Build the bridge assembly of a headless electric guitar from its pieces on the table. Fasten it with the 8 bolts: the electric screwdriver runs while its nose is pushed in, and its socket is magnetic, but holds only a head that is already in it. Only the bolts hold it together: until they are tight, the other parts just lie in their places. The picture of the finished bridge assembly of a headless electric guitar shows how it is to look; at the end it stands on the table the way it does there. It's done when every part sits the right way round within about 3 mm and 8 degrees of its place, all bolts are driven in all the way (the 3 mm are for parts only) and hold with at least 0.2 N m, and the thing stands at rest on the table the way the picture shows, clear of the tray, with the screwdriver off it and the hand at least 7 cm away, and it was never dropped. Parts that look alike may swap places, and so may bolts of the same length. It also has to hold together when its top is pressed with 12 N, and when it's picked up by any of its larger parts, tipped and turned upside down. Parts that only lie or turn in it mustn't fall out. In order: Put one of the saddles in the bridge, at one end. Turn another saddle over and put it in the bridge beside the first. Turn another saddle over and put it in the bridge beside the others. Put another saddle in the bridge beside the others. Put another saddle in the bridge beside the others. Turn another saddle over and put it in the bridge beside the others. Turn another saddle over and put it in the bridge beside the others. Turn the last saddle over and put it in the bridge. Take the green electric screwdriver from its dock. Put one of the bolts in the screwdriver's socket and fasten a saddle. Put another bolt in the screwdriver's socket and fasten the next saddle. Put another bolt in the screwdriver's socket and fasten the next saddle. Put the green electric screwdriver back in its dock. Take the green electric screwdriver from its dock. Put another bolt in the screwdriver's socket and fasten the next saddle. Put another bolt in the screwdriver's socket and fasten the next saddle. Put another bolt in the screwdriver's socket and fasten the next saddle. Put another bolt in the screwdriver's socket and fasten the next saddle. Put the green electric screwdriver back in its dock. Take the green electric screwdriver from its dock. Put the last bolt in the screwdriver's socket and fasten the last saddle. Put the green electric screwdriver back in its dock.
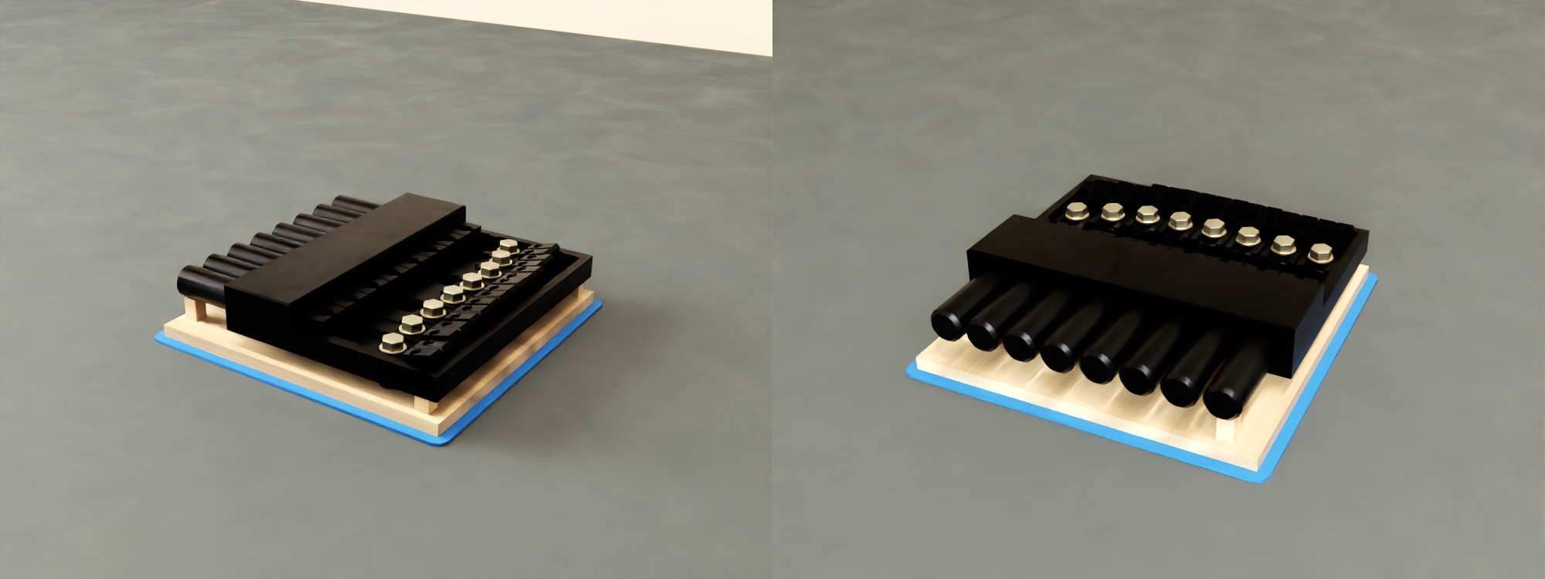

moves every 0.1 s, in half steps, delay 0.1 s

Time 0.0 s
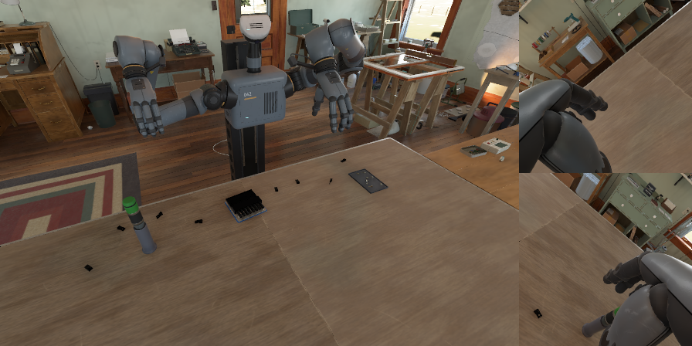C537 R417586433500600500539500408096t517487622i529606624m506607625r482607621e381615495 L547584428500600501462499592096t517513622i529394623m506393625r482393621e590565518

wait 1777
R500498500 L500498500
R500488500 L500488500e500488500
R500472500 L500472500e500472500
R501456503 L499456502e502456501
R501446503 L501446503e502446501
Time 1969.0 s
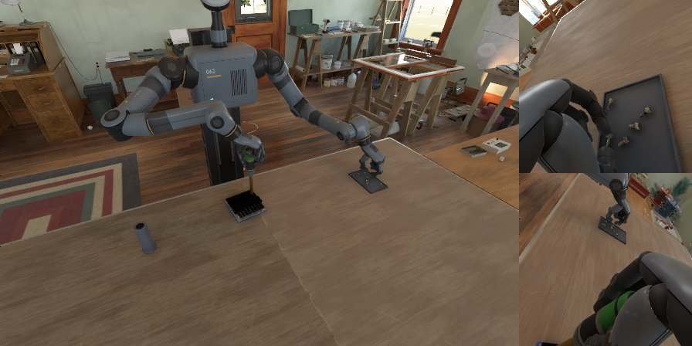C537 R491633449501600502599498514026t516518623i525559625m506561624r486542556e377597451 L619674477499600499426500567005t517468608i525439609m506456575r487459567e551633568

hold
Rt509530493i500490496
Rt512531493i500492497
Rt507530492i500489496
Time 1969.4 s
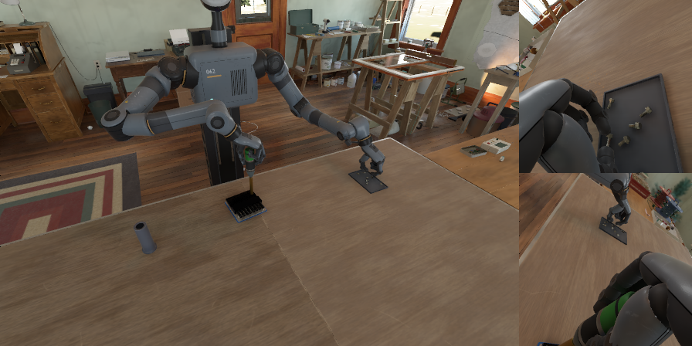C537 R491634449501600502599498514026t516518624i525559625m506561624r486543556e377597451 L619674478499600499426500567005t517468608i525439609m506456575r487459567e551633568

Rt503529493i500488496
hold
hold
hold
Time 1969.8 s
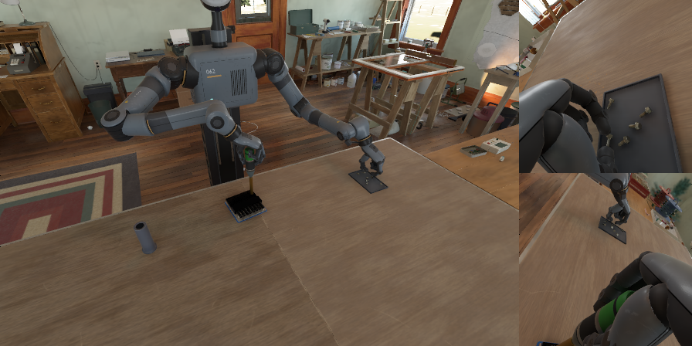C537 R491634449501600502599498514026t519518624i525560625m506561624r486543556e377597451 L619674478499600499426500567005t517468608i525439609m506456575r487459567e551633568

hold
Rt501529493
hold
Rt500529493
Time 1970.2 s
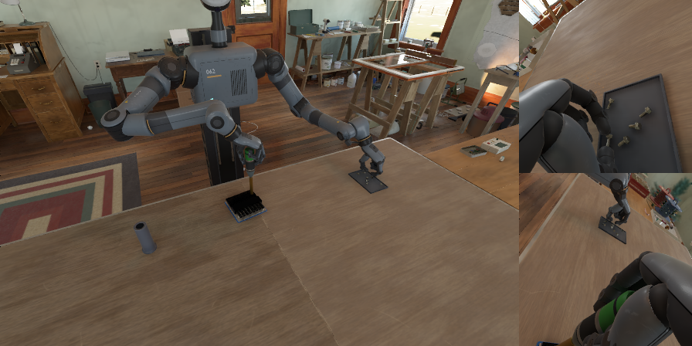C537 R491634449501600502599498514026t519518624i525560625m506561624r486543556e377597451 L619674477499600499426500567005t517468608i525439609m506456575r487459567e551633568

hold
hold
Ri500488496
Ri500488496
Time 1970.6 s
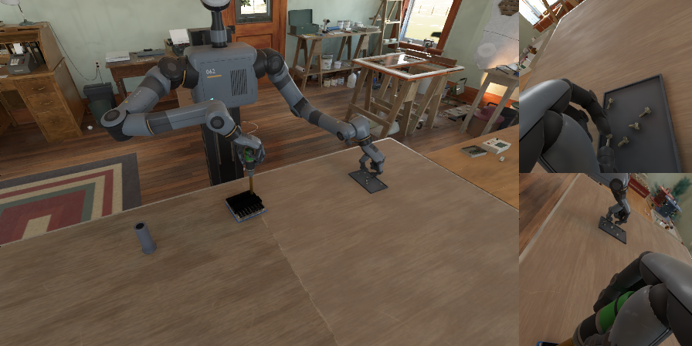C537 R491634449501600502599498514026t517518624i525559625m506561624r486543556e377597451 L619674477499600499426500567005t517468608i525439609m506456575r487459567e551633568

R500504500i500488496
R500500500i500488496
R500496500i500488496
R500492500i500488496
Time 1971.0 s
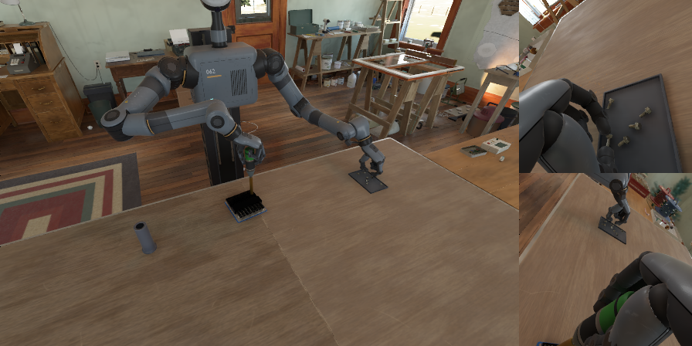C537 R491633449501600502599499514026t517518624i525559625m506561624r486543556e377597451 L619674477499600499426500567005t517468608i525439609m506456575r487459567e551633568

R500484500i500488496
R500476500t502530492
R500464500i500488495
R499460502i500488495
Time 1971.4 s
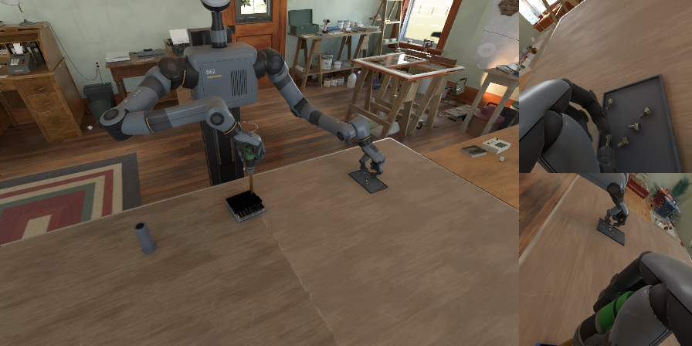C537 R491630449501600502599498514026t517518624i525559625m506561624r486543556e378596450 L619674477499600499426500567005t517468608i525439609m506456575r487459567e551633568

R509462500500494500500
R521472496500486500500
R535472491500478500500
R548464491500472500500
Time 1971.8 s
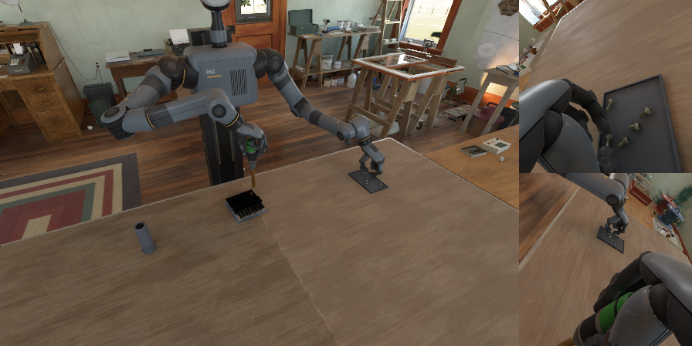C537 R493623448501600502598498520026t516518624i525559625m506561624r486543556e381594448 L619674477500600499426500567005t517468608i525439609m506456575r487459567e551633568

R553458489500468500500
R553460489500466500500i500489496
R553462489498468499500
R553462489498468499500
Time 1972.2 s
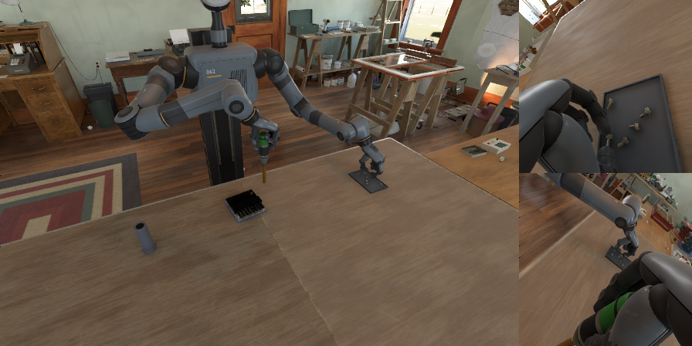C537 R504615446500600503590498543026t516518624i525559625m506561624r486543556e395591442 L619674477500600499426500567005t517468608i525439609m506456575r487459567e551633568

R554462487498468499500
R556462488500468500500
R548468491500472500500
R536474494498478499500
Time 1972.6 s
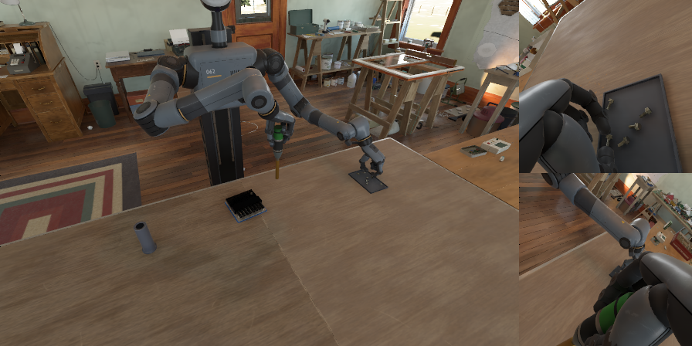C537 R516607443500600503577498563026t516518624i525559625m506561624r486543556e413586439 L619674477500600499426500567005t517468608i525439609m506456575r487459567e551633568

R519482497498486499500
R505490498
Ri500489496
Ri500489496
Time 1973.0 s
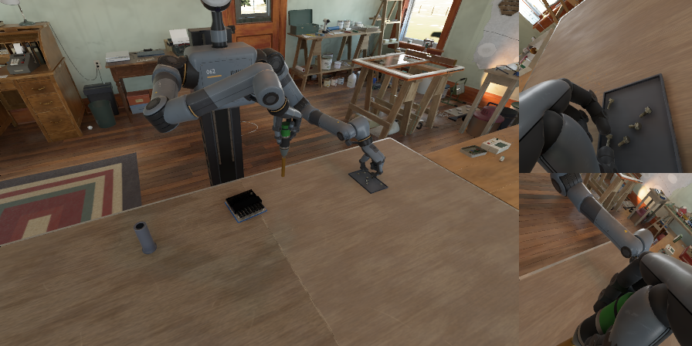C537 R520605443500600502572499570026t516518624i525559625m506561624r486543556e421583439 L619674477499600499426500567005t517468608i525439609m506456575r487459567e551633568

Ri500489496
Ri500489496
Ri500489496
Ri500489496
Ri500489496
Ri500489496
Ri500489496
Rt503529492i500489496
Ri500489496
Ri500489496
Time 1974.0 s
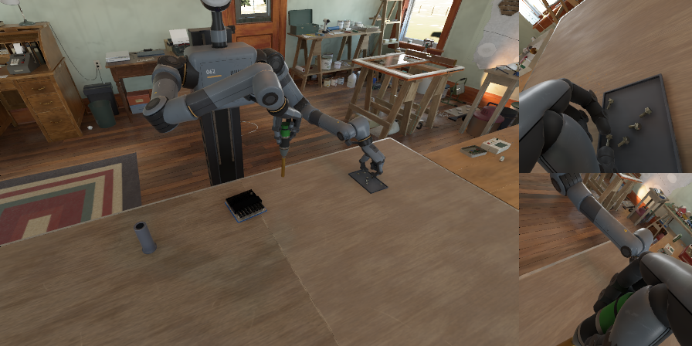C537 R519605442500600502572499570026t517518624i525559625m506561624r486543556e421583439 L619674477499600499426500567005t517468608i525439609m506456575r487459567e551633568

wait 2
Ri500488496
Ri500488496
Ri500488496
Ri500488496
Ri500488496
hold
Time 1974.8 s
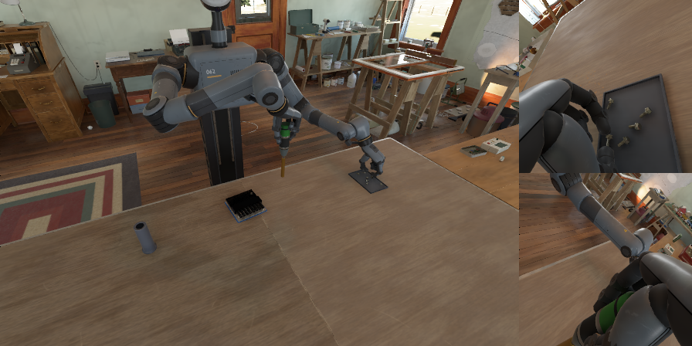C537 R519605442500600502572499570026t517518624i525559625m506561624r486543556e421583439 L619674477499600499426500567005t517468608i525439609m506456575r487459567e551633568

hold
hold
Rt502529492
hold
hold
hold
hold
Rt501529492
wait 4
